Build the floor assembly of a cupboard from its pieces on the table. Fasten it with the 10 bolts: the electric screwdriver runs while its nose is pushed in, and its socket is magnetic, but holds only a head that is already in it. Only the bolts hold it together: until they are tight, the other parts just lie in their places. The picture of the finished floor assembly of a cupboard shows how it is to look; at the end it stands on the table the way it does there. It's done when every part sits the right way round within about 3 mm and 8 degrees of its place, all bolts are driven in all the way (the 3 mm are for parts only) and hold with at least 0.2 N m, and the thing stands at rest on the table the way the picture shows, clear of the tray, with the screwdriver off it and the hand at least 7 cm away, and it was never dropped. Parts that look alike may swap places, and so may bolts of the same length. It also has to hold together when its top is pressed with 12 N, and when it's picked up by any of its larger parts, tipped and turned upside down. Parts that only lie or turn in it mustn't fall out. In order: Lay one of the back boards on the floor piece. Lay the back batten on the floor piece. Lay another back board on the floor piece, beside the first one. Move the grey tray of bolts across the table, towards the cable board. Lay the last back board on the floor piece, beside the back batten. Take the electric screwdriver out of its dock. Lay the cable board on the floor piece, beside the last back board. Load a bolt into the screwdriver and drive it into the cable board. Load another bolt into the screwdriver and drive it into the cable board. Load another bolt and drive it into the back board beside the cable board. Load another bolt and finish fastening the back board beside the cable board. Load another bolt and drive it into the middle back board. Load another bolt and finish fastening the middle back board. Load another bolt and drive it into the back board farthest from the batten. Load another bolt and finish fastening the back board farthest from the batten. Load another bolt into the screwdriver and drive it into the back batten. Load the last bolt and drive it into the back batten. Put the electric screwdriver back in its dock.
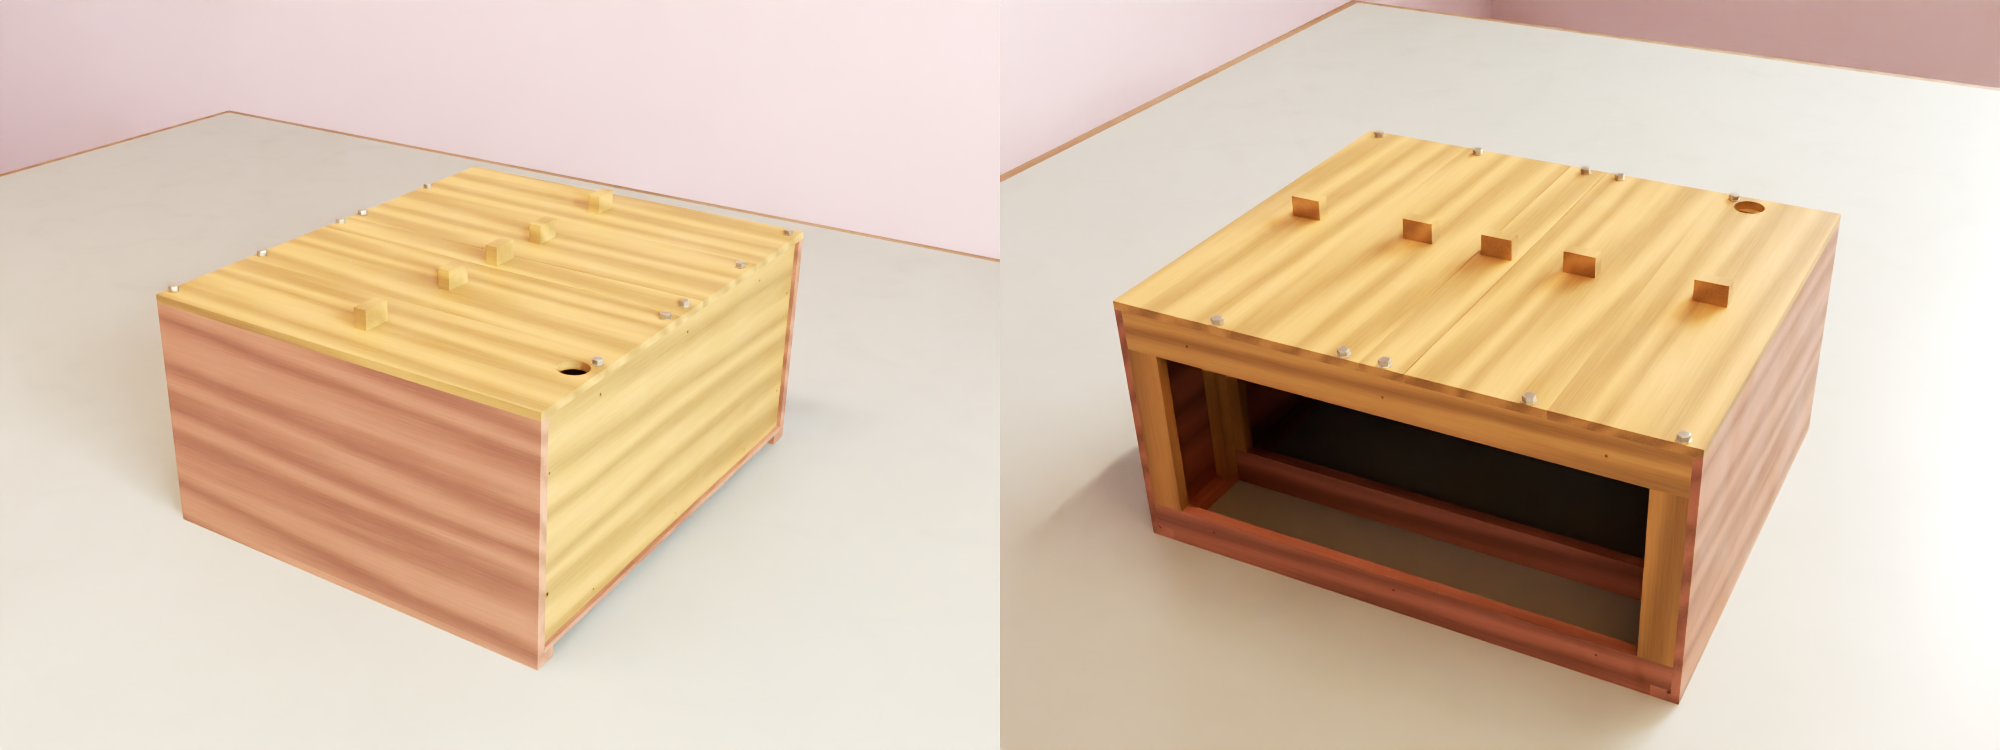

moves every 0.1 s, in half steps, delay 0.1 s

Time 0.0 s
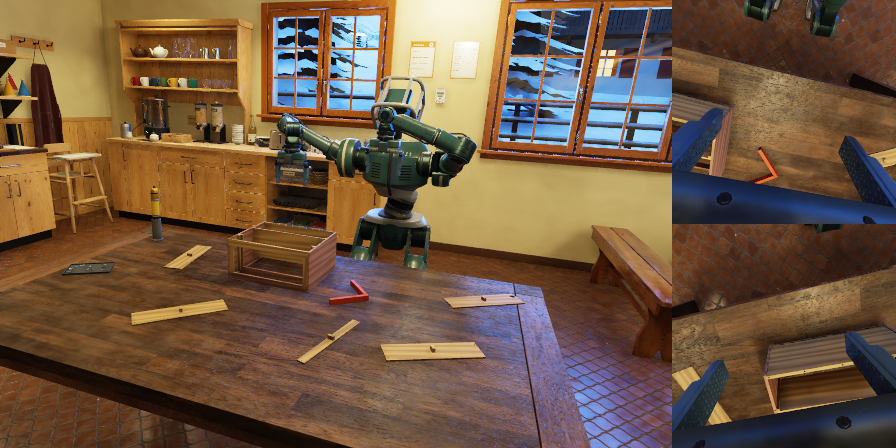C515 R457578688500600501595500467110e446523761 L550561663501600501595499470110e617533644

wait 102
L500500500500500500497
L509504490498490499500e518490503
L526510474496474499495e544474506
L543516458496458499500e567462513
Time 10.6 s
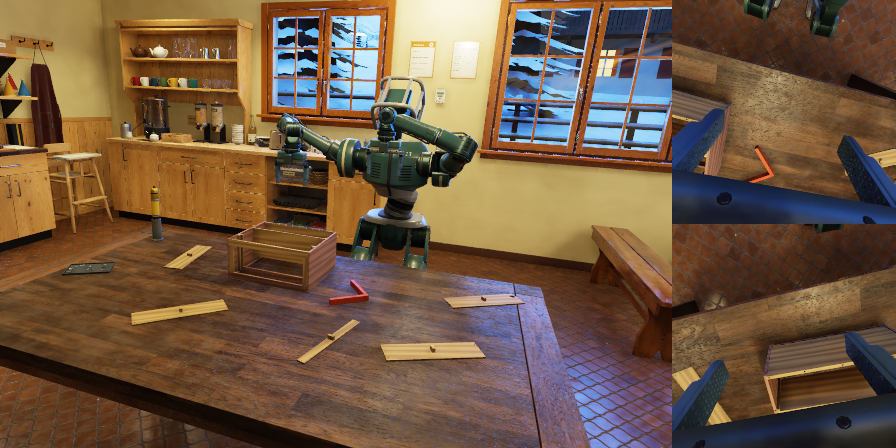C515 R457578688500600501595500467110e446524761 L552562661502600499598498478102e621531644

L556522450494448498494e575470513
L563528439492438500500
L569530433491428502494
L573530427491424502500
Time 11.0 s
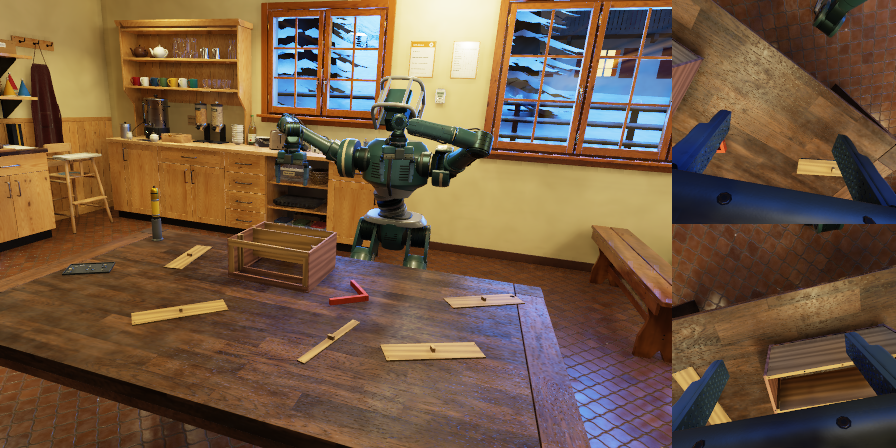C515 R457578688500600501595500467110e446524761 L565568649503600495597498523090e637528646

L575528426489424501494e569510512
L575528426489424503500
L579528427486424504494
L582530426488424505500
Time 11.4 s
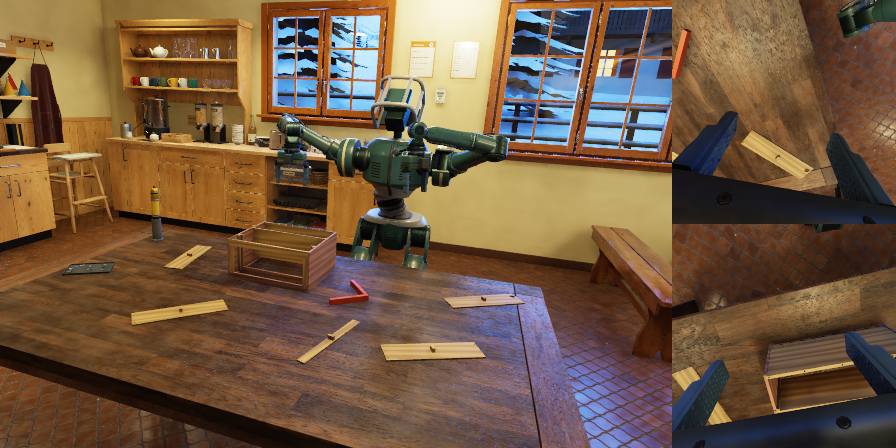C515 R457578688500600501595500467110e446523761 L580574633505599490569504572078e652532649

L582528424488424507494
L580526425485424508500
L579528427485424508493e548518522
L581528429485424510500
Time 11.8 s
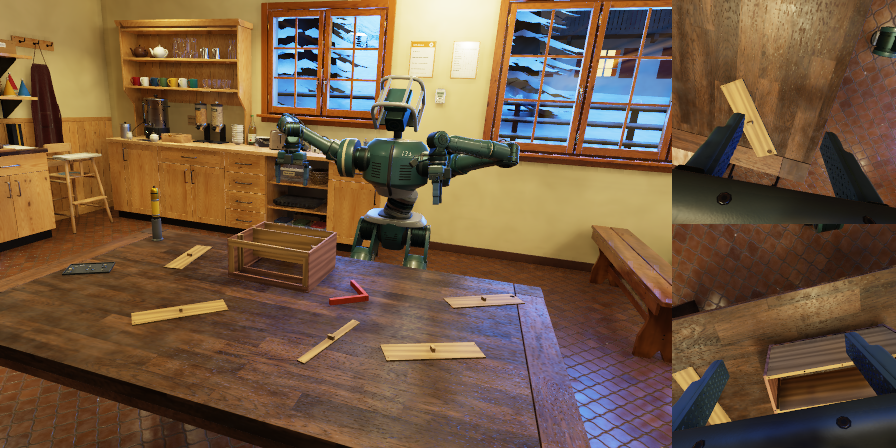C515 R457578688500600501595500467110e446523761 L597580616507598484519515597065e663537653

L580530431484426512494
L579530429484426512500
L577530426484426514494
L576528424483426516500
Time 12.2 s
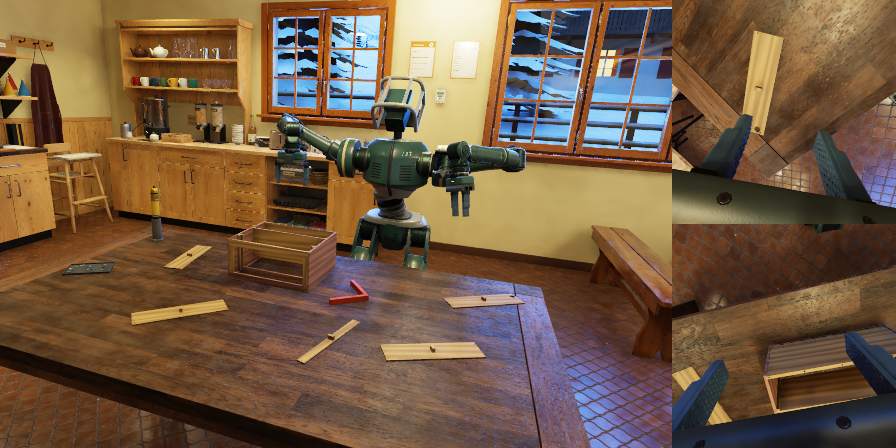C515 R457578688500600501595500467110e446524761 L614586600508597476464525590053e671542657

L577530426483426516494
L577528426483426516500e512512508
L575528426482428518494
L575526426482428520500
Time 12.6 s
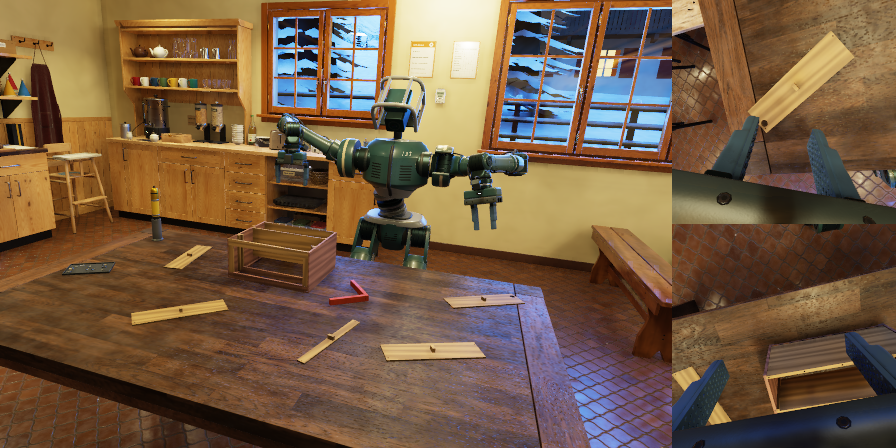C515 R457578688500600501595500467110e446523761 L630592583511595470420526554041e673546658

L575526426479428521494
L575526426479428523500
L575528428479430523496
L571526433481436522500
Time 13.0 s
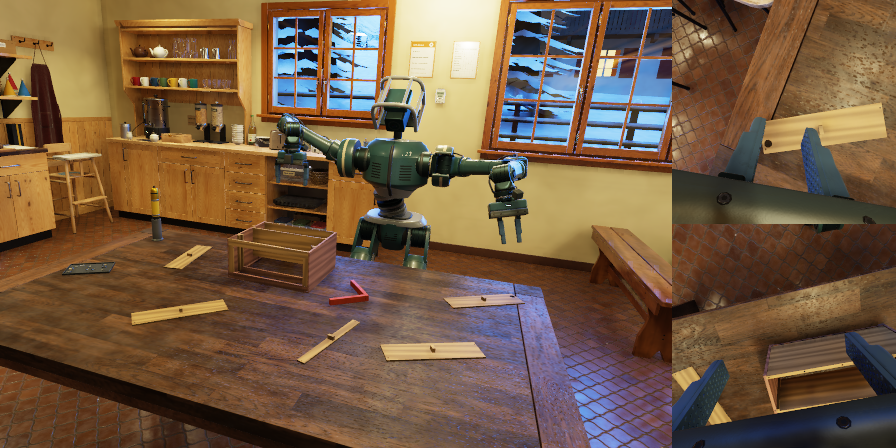C515 R457578688500600501595500467110e446523761 L648598567513592463401515501031e672550656

L563520441482444520497
L550516450485454516500
L539514459488464513500
L522510473491478510500
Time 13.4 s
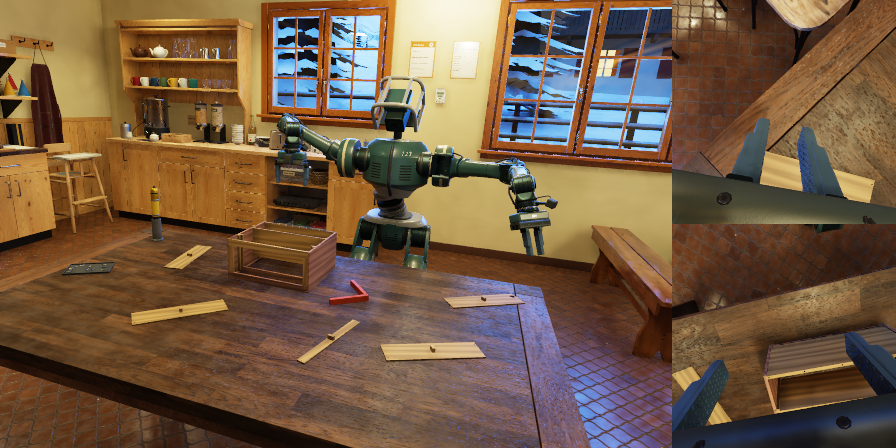C515 R457578688500600501595500467110e446523761 L660602556516590459406501466028e668553653

L510504488495490505500
hold
hold
hold
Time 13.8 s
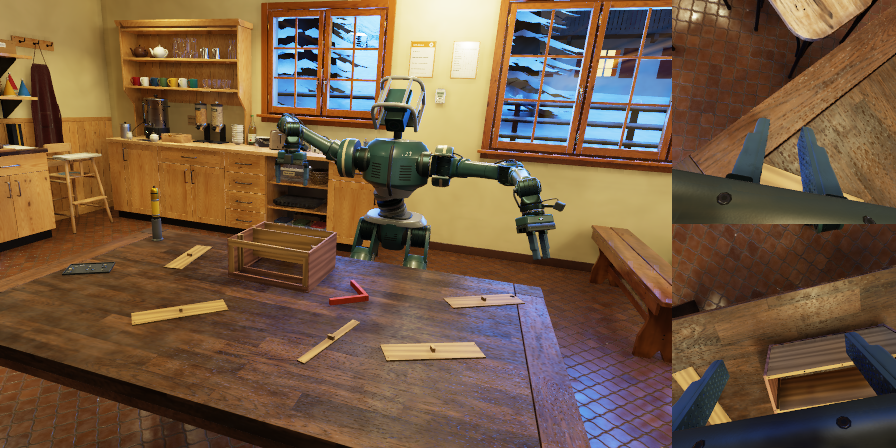C515 R457578688500600501595500467110e446523761 L661602555516589458408498461028e667553653

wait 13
R499500502
R497500503500502500500
R493498504
R490498507498504499500e501500511
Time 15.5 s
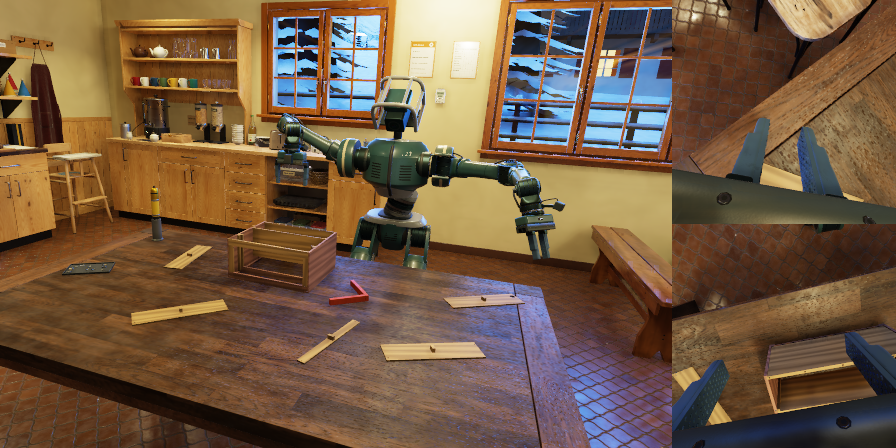C515 R457578689500600501594500467110e446524761 L661602555516589458408498462028e667553653

R489498509498506499500
R488496511498506499500e501504517
R485498515499508498500e501506519
R483498516499508498500
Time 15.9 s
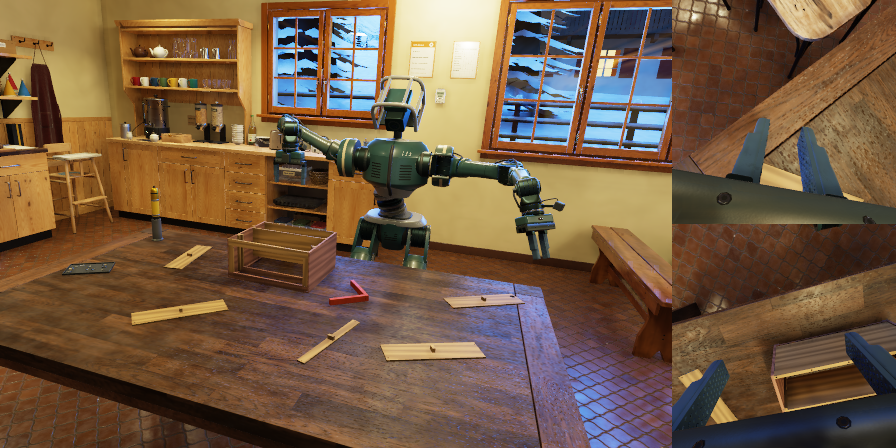C515 R454577691501600499593499463110e446525765 L661603555516589458408498462028e667553653

R482498518497510497500e499510525
R482498518497510497500
R482500518497510497500e501514527
R482502520497510495500e502514528
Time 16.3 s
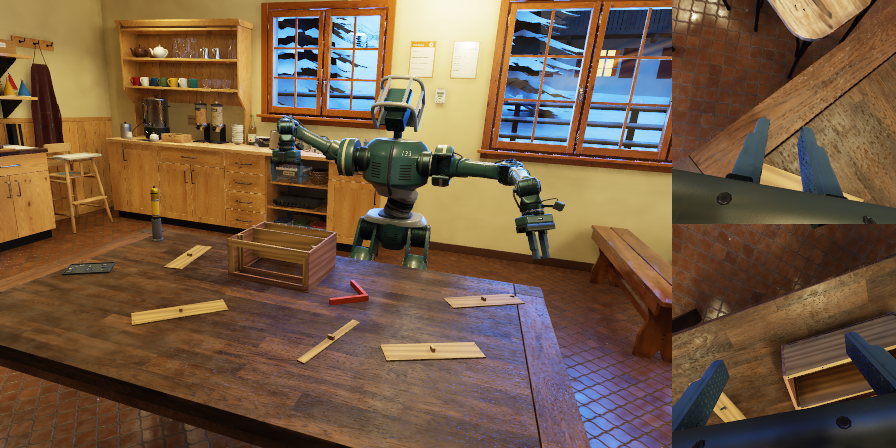C515 R451577695503600497590496456110e446528771 L661602555516589458408498462028e667553653

R484504520496510493500e502518528
R486504519496510493500
R489506518496508493500e497526524
R491510516496508493500
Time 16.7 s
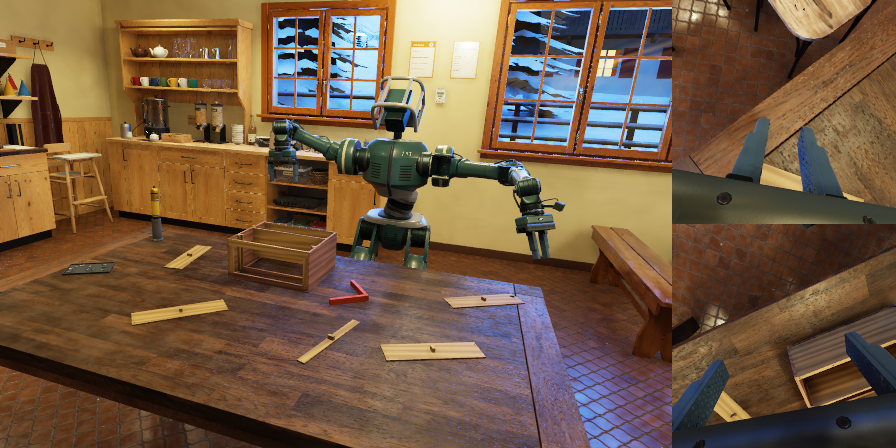C515 R447578699508599493586489450110e446533777 L661602555516589458408498462028e667553653

R494512515496508491500
R497514512497506489500e498534516
R498514508497504489500e494540513 Le498494499
R503514505497504489500e493540509
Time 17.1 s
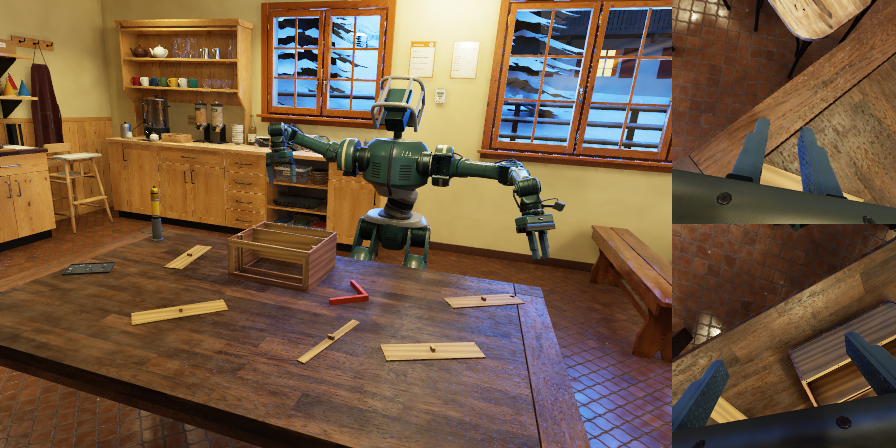C515 R446581702515598490582481446110e445540780 L661603555516589458408498462028e667553653

R506514502496502491500e494536507
R509516496496500491500e493538502
R513514491497498489500e491538495
R515512490497496489500e491536489
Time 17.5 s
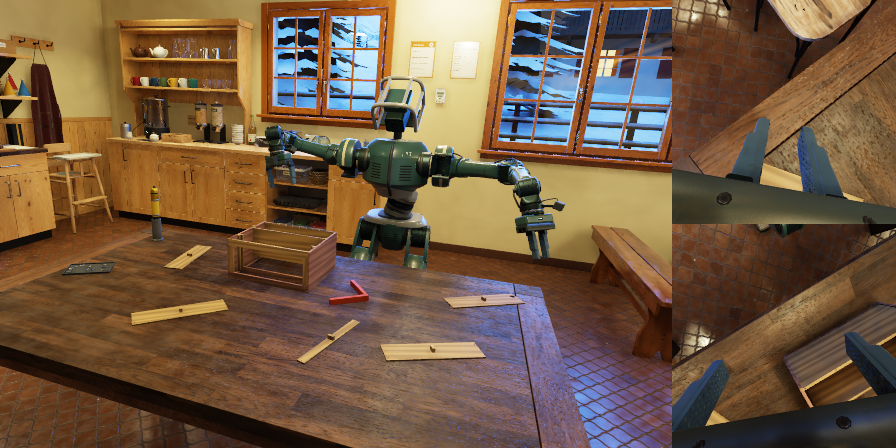C515 R448584702523596487580474446110e443548781 L661602555516589458408498462028e667552653

R518510487496494491500e491532487
R521510483498492493500
R522508481498492493500
R523504479500492494500
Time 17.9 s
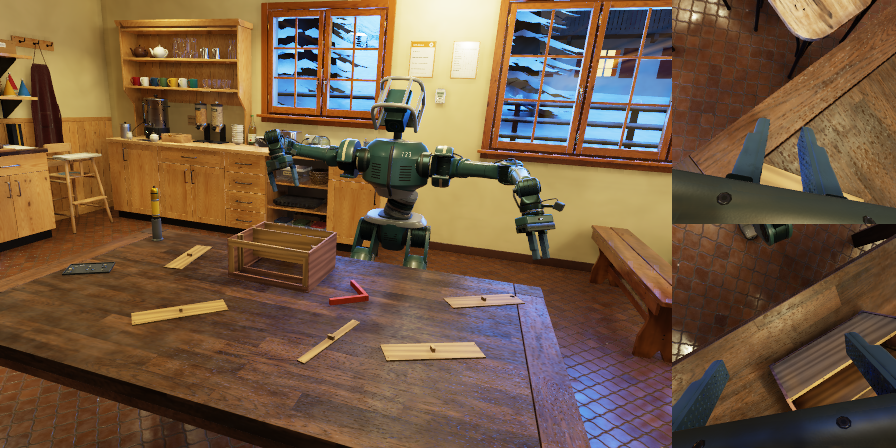C515 R452586699530594486581467451110e442553777 L661602555516589458408498462028e667552653

R523500478499490496500
R521498477500488500500e490516468
R521498479499488502500e492504469
R521494479501490502500e494498469 Le498502499
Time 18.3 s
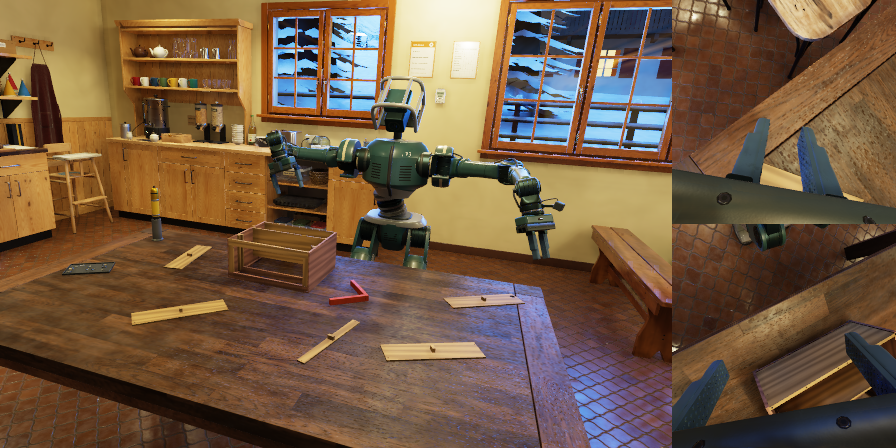C515 R456586694533594488584466457110e440557770 L661602555516589458408498462028e667551653

R520494481501490502500e494494469
R516488480502488507500e495488467
R515488484502490507500e496484470 Le498502499
R512488489502492509500e497480474 Le496510499
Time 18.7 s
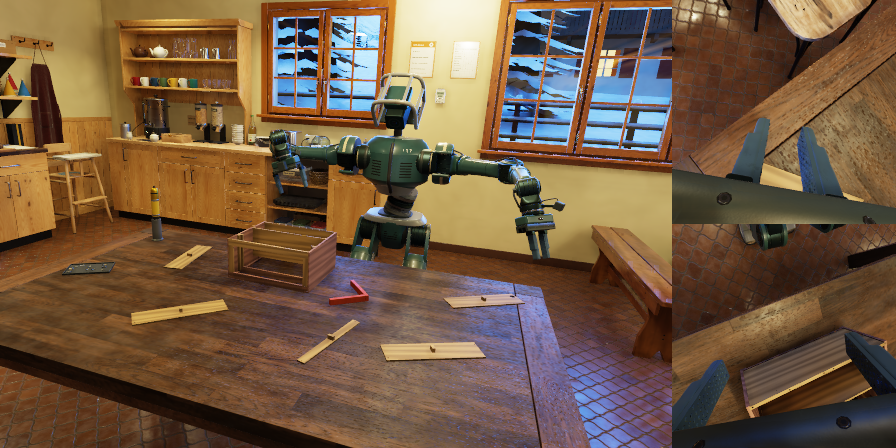C515 R460585690530595492588469464110e438554764 L661602555516589458408498461028e667550652

R507484490503492511500e498478477 Le498514499
R505482491503492511500e500476477 Le498510499
R502482492503494511500e503474482
R500482494503496511500e504472485 Le496506499
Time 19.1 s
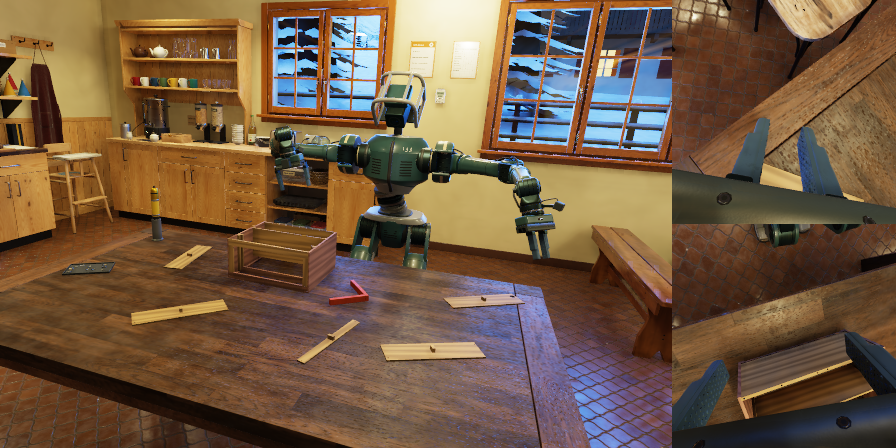C515 R461581687523597495592476468110e438550759 L661603555516589458408498462028e667553653

R497478497503498511500
R494474498502498513500e505462491
R496478501502498513500
R493484502503500511500e505470495
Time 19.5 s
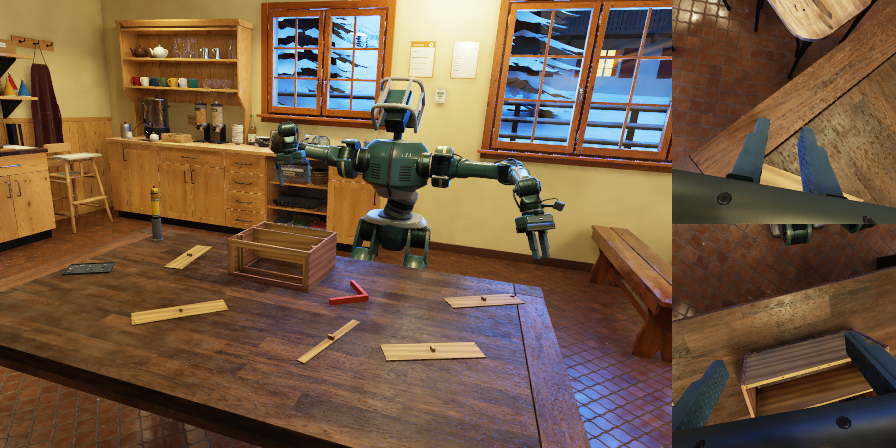C515 R461577687515599498594485470110e439544757 L661602555516589458408498462028e667551653

R491486502503500511500
R491484502501500511500e506472500
R493486504502502509500
R493486504502502507500e506478502
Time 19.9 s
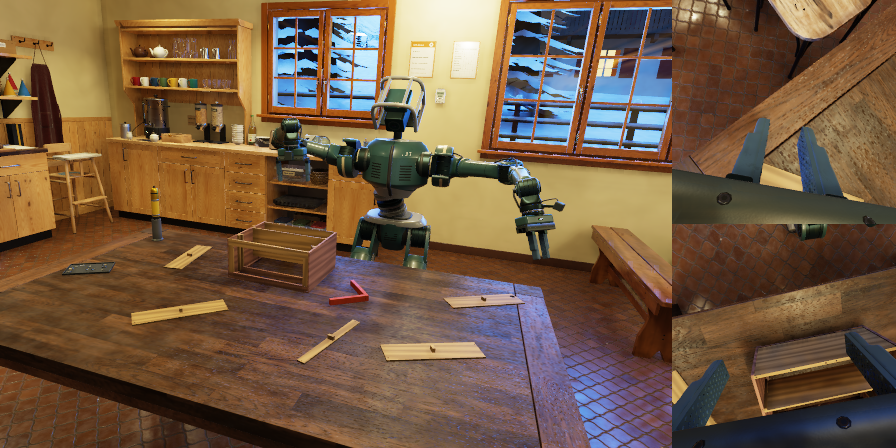C515 R459574687507600499595493469110e440538757 L661602555516589458408498462028e667551653

R491488504502502507500
R493488502502500507500e506484502
R495492503500500506500
R495494503501502504500
